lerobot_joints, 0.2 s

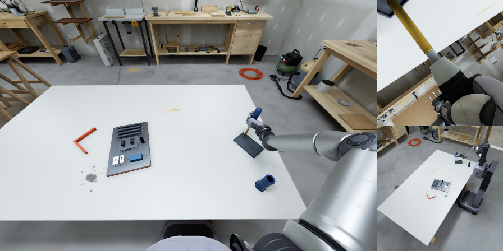R joints 119 48 8 92 -46 47 -103, 623 -370 903, 83 -55 -7, 53 83 -17, 0, tips 14 55 98, 17 61 105, 4 32 101, -11 49 102. Torso joints 740. Base. Head 0 50. Camera 129 -3 1409, 65 0 -76, 0 -100 0
{"j1.pos": 118.8, "j2.pos": 48.3, "j3.pos": 8.1, "j4.pos": 92.0, "j5.pos": -46.3, "j6.pos": 47.2, "j7.pos": -102.6, "grip.pos": 0, "thumb_x.pos": 13.7, "thumb_y.pos": 55.1, "thumb_z.pos": 98.1, "index_x.pos": 17.3, "index_y.pos": 60.7, "index_z.pos": 104.6, "middle_x.pos": 4.1, "middle_y.pos": 32.2, "middle_z.pos": 101.2, "ring_x.pos": -10.6, "ring_y.pos": 48.6, "ring_z.pos": 102.1, "t1.pos": 740.2, "forward.pos": 0.0, "left.pos": 0.0, "turn_left.pos": 0.0, "pan.pos": -0.1, "tilt.pos": 49.6}

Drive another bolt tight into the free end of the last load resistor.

{"j1.pos": 117.0, "j2.pos": 43.6, "j3.pos": 11.3, "j4.pos": 94.0, "j5.pos": -23.9, "j6.pos": 51.6, "j7.pos": -115.2, "grip.pos": 0, "thumb_x.pos": 15.0, "thumb_y.pos": 69.0, "thumb_z.pos": 89.1, "index_x.pos": 17.3, "index_y.pos": 54.5, "index_z.pos": 104.0, "middle_x.pos": 5.1, "middle_y.pos": 28.5, "middle_z.pos": 99.4, "ring_x.pos": -10.7, "ring_y.pos": 49.1, "ring_z.pos": 102.1, "t1.pos": 741.5, "forward.pos": 0.0, "left.pos": 0.0, "turn_left.pos": 0.0, "pan.pos": 0.0, "tilt.pos": 49.6}
